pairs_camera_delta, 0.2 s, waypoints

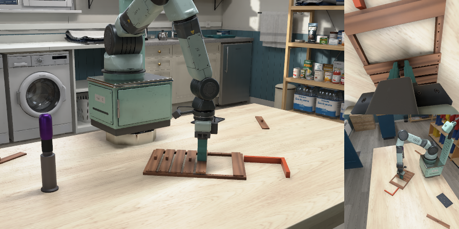R 96 133 1357, -2 97 23, -11 23 -97, 17. Camera 1243, 1 -97 -24

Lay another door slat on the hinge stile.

position x=+0 y=+3 z=+1 rotation rx=-0.1 ry=+0.0 rz=+0.0 grip=-5
